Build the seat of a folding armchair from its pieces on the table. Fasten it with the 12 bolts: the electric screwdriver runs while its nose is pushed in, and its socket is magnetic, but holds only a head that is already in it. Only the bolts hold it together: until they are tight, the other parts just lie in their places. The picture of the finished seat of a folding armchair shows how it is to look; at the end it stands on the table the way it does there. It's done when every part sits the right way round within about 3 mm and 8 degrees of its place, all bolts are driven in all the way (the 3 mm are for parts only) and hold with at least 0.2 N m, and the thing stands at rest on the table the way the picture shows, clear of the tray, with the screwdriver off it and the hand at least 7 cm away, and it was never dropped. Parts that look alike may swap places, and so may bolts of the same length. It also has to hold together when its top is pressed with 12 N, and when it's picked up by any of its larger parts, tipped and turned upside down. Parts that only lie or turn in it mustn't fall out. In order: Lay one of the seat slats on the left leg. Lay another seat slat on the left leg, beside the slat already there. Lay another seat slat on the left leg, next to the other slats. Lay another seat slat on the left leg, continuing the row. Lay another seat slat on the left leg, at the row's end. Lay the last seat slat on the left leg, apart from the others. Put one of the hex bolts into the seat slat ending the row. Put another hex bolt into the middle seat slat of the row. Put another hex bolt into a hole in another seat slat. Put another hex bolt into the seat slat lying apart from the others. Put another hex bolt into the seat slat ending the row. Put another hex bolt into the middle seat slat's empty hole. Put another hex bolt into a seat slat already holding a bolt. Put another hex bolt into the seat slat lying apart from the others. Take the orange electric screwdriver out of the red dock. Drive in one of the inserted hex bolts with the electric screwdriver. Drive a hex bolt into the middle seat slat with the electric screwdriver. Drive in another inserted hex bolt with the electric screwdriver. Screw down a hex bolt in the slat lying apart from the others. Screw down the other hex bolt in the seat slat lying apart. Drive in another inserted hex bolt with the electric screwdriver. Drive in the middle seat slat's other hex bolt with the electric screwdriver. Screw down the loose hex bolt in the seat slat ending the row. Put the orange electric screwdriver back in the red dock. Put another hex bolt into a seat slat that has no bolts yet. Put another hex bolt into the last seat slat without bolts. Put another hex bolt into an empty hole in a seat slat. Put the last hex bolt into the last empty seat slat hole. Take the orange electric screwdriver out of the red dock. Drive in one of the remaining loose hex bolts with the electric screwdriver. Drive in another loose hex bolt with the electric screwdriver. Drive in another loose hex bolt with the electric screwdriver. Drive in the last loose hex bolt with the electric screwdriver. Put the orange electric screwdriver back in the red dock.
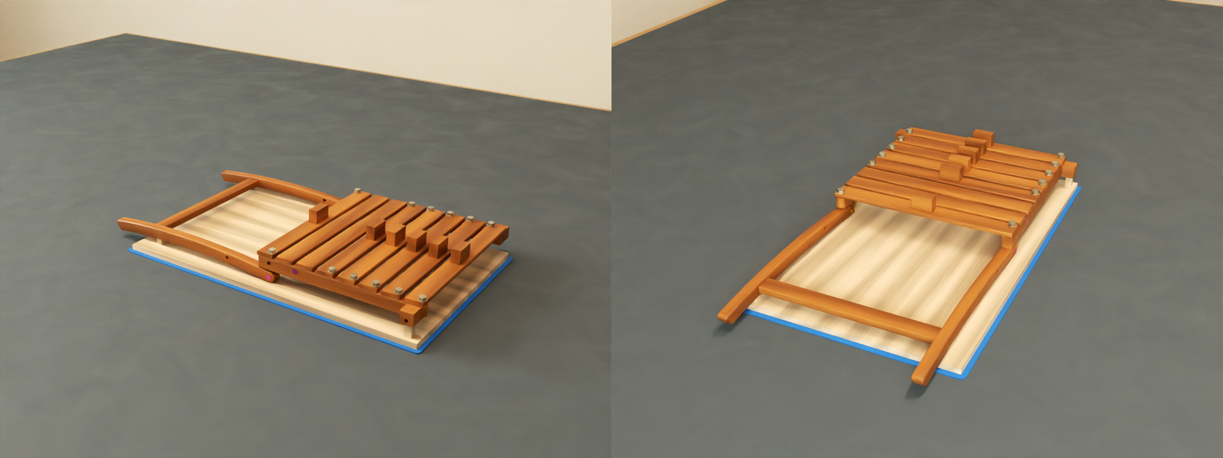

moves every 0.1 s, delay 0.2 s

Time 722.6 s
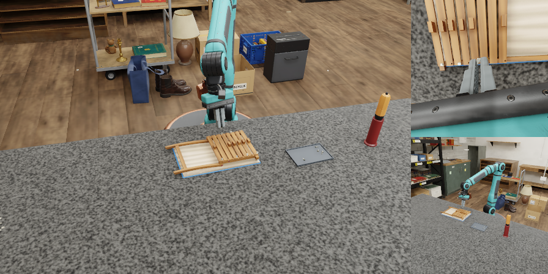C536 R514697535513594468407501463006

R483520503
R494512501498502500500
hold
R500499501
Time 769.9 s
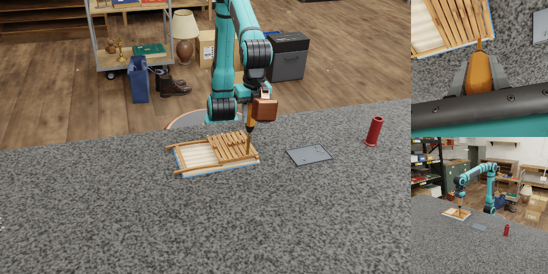C536 R541670504500600500599500516031

R501498501500522499500
R500499501499522500500
R500499501499522500500
R500498501500522500500
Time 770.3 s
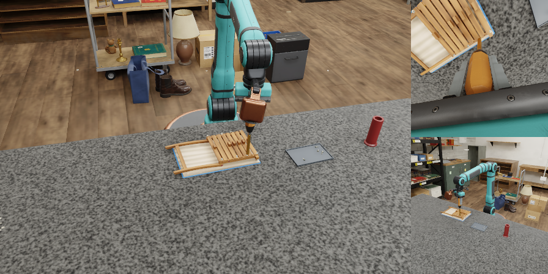C536 R542670504501600500600499491031

R500498501500522500500
R500498501500522500500
R500499502500521500500
R500498501500510500500
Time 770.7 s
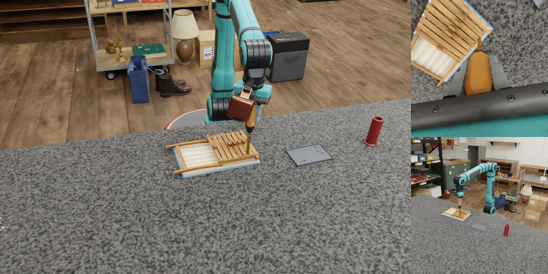C536 R541670504500600500591500459031

R500498501500494500500
R500498501500482501500
R500498502499478500500
R501498503499478500500
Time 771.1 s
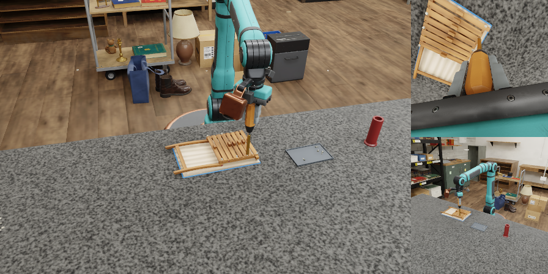C536 R541670504500600500587500450031

R501498504500478500500
R500498502500478500500
R499498500500478500500
R500499500499478500500
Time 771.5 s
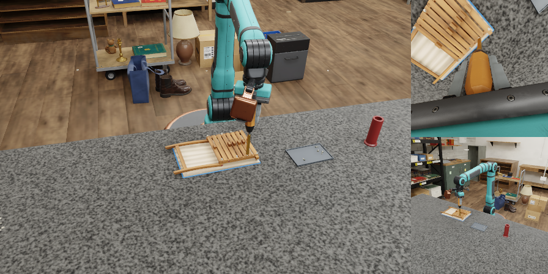C536 R542670504500600500598500480031

R502499501499478500500
R502499502499478500500
R501499501500478500500
R500499501500484500500
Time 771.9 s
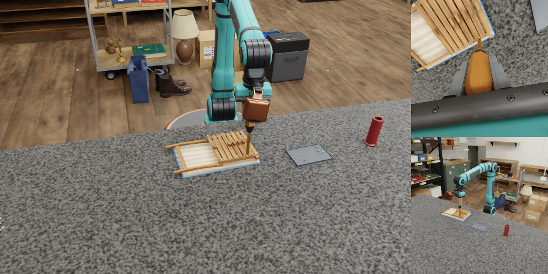C536 R541670504500600499600500506031

hold
hold
hold
R500499501
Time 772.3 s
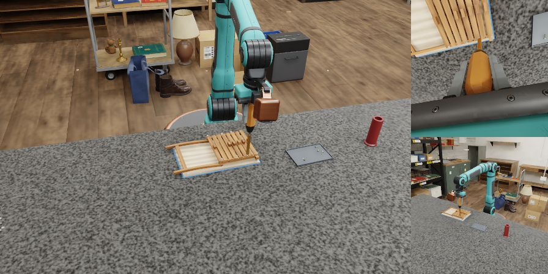C536 R542670504500600500596500527031

hold
hold
hold
R499498500
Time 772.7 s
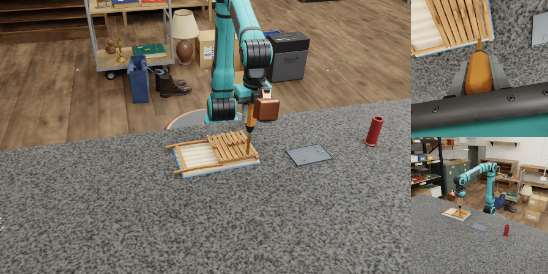C536 R542670504500600500596500527031

R500498500
R502498501
R502498503
R500498504
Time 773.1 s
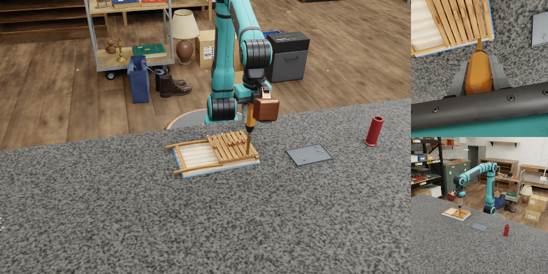C536 R541670504500600500596500527031

R498498503
R498498500
R500498498
R502499499
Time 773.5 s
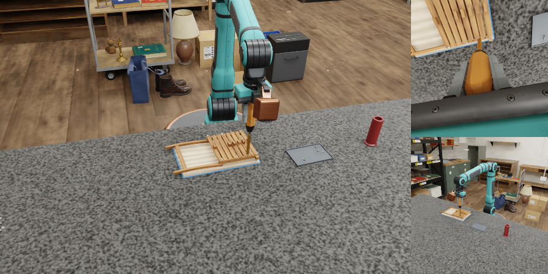C536 R542670504500600500596500527031

R502499501
R501499503
R500499503
R499499502
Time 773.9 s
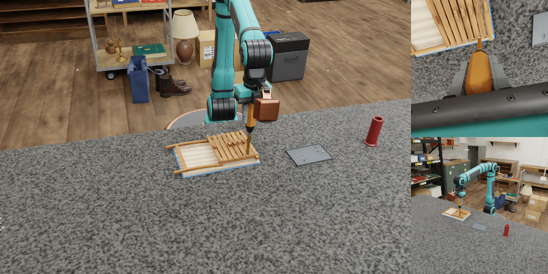C536 R542670504500600500596500527031

hold
hold
R501498501
hold
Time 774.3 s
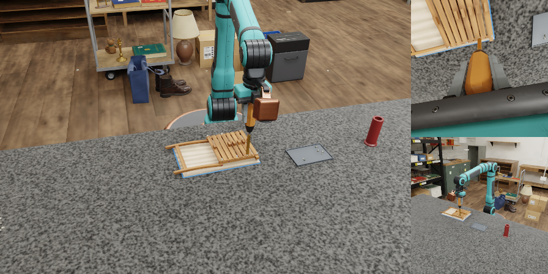C536 R541670504500600500596500527031

hold
hold
hold
hold
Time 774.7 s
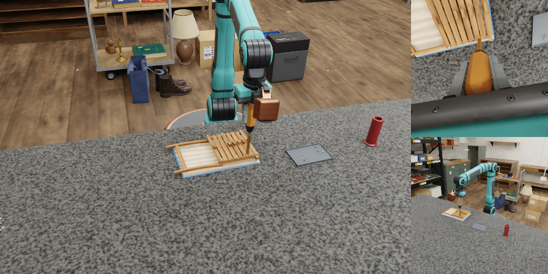C536 R542670504500600500596500527031

hold
hold
hold
hold
hold
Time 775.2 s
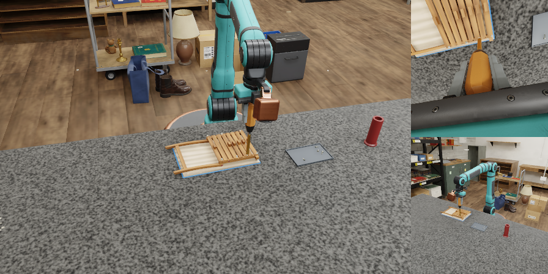C536 R542670504500600500596500527031

R500496501
R500494501
R501493501
R502494498
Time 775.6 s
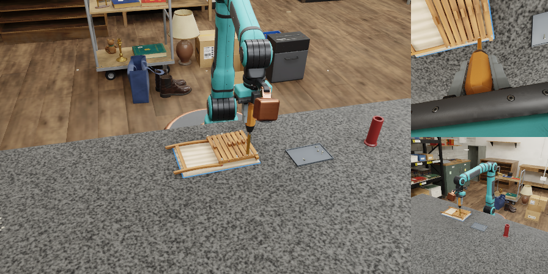C536 R542670504500600500596500527031

R503495492
R503497491
hold
hold
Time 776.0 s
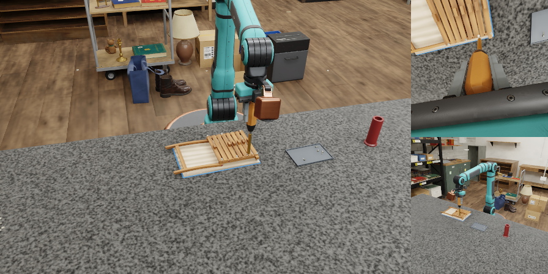C536 R542669501500600500596500527031

hold
hold
R500498501
hold
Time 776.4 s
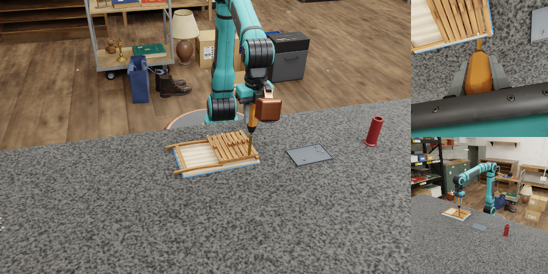C536 R542669501500600500596500527031

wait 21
R499498506
R497500512
R497500513
R498500509
R500500504
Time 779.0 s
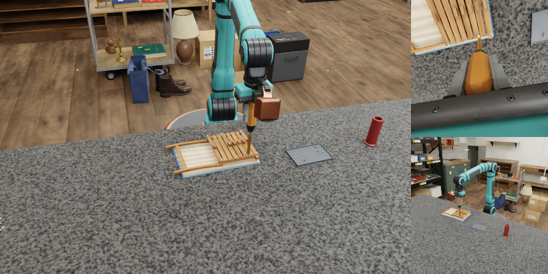C536 R542669504500600499596500527031

R500501502
R500501502
hold
R500499501500506500500
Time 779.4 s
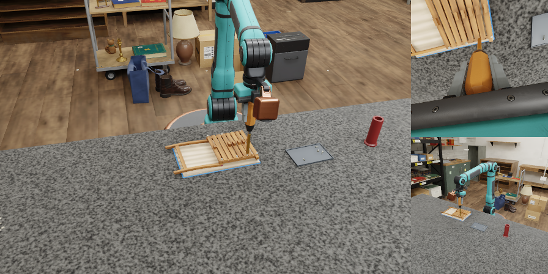C536 R541670505500600500596500527031

R500499501500514500500
R501499501500520500500
R501499502500522500500
R501499502500522500500
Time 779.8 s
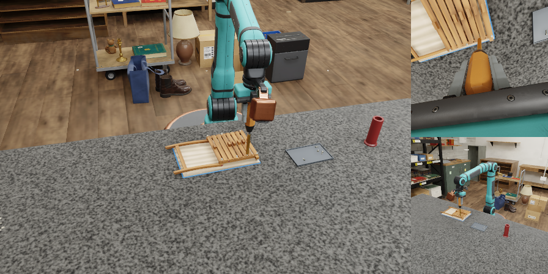C536 R541671505500600500599500516031

R500499502500522500500
R500499501500522500500
R500499501500522500500
R500499501500522500500
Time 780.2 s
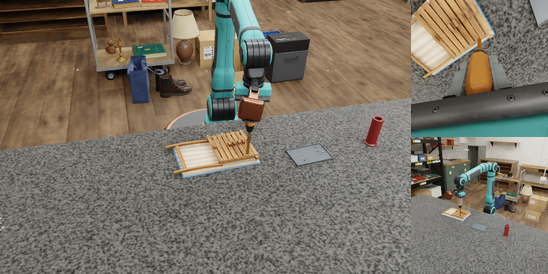C536 R542671505500600499599500487031

R500499501500522500500
R500498501500522500500
R501498502501521499500
R501498502501509500500
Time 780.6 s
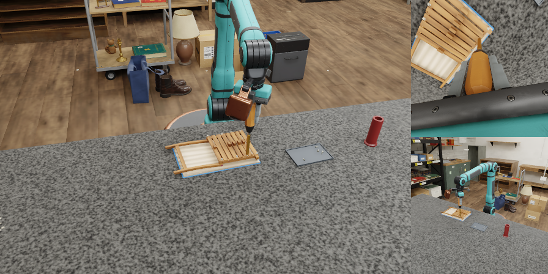C536 R541671505500600499589499455031

R500498502501493500500
R500498501500482500500
R500498500500478500500
R500498499500478500500
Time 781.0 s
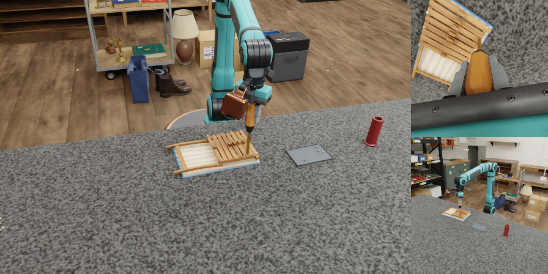C536 R541671505500600499590499456031

R500498499500478500500
R500498500500478500500
R501498502500478500500
R500498502500478500500
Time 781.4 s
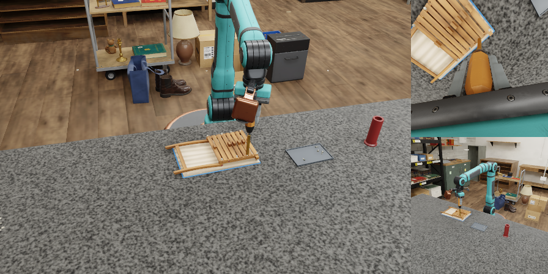C536 R541671504500600500598500480031

R499498502500478500500
R499499501500478500500
R500499501500478500500
R501498501500484500500
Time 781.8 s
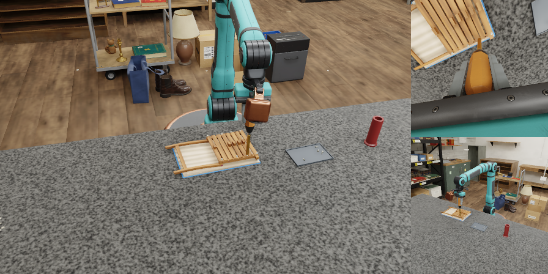C536 R541671504500600499599500513031

hold
hold
hold
hold
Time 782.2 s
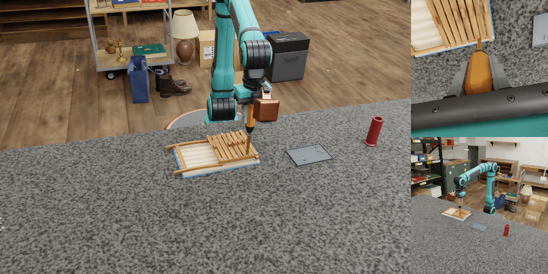C536 R541671504500600500596500527031

hold
hold
R500500501
R500502502
R500503502
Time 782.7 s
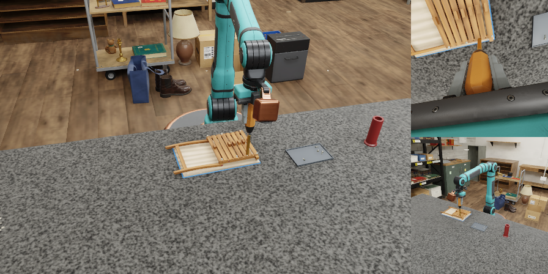C536 R541671504500600500596500527031

hold
hold
hold
R500502501
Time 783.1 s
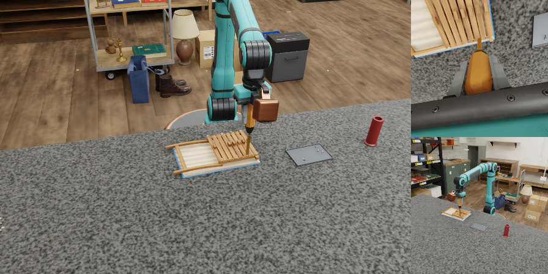C536 R541671504500600499596500527031

hold
hold
hold
hold
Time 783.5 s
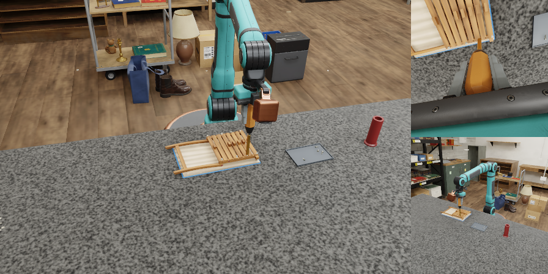C536 R541672504500600499596500527031

hold
hold
R501502501
hold
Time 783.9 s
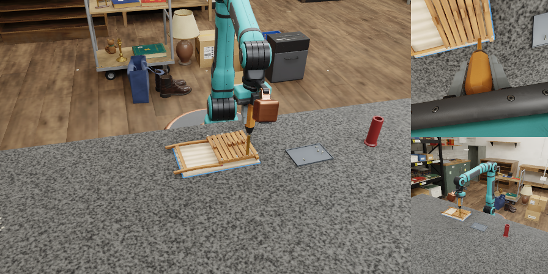C536 R541672504500600499596500527031

hold
hold
hold
hold
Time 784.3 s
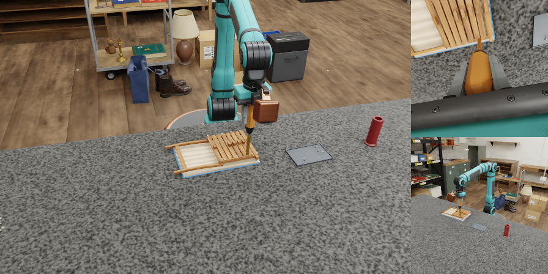C536 R541672504500600500596500527031

hold
hold
R500502502
hold
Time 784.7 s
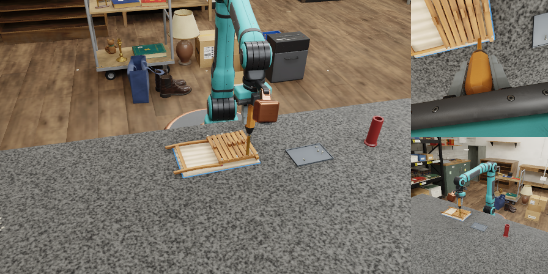C536 R541672504500600500596500527031

hold
R500503501
hold
R500502501
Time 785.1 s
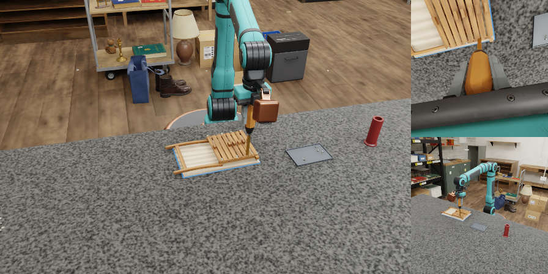C536 R541672504500600499596500527031

hold
hold
hold
R500502501
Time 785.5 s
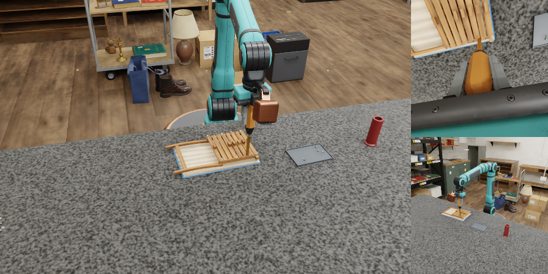C536 R541672504500600500596500527031

hold
hold
R501502502
hold
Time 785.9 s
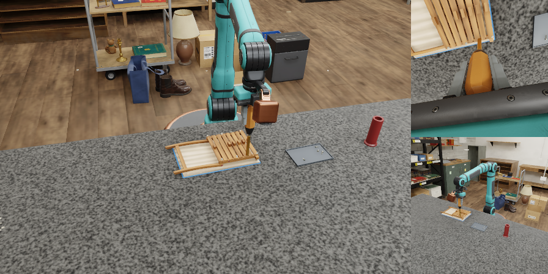C536 R541672504500600500596500527031

hold
R500502501
hold
hold
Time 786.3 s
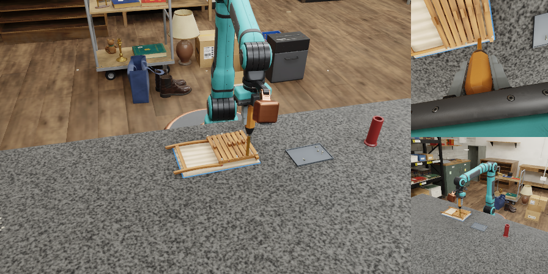C536 R541673504500600499596500527031

hold
hold
hold
hold
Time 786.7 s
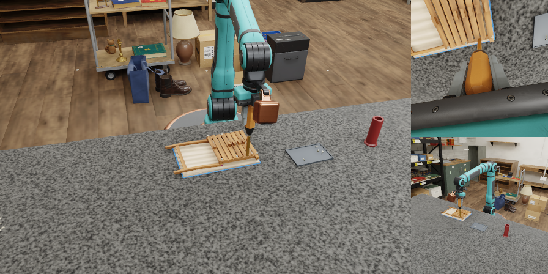C536 R541673504500600500596500528031

hold
hold
hold
hold
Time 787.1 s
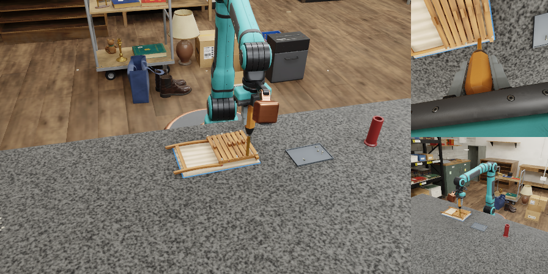C536 R541673504500600500596500527031

hold
hold
hold
R500493502
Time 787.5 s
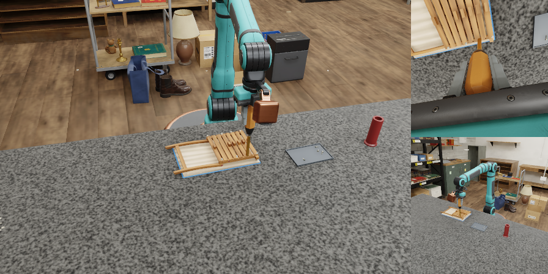C536 R541673504500600500596500527031

R500480502
R500478502
R500483502
hold
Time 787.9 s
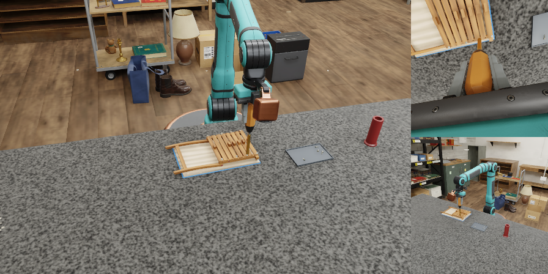C536 R541668504501600500596499527031

hold
hold
hold
hold
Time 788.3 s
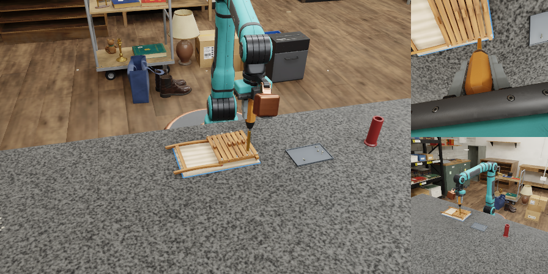C536 R541667504501600500596499527031

hold
hold
hold
R497498499
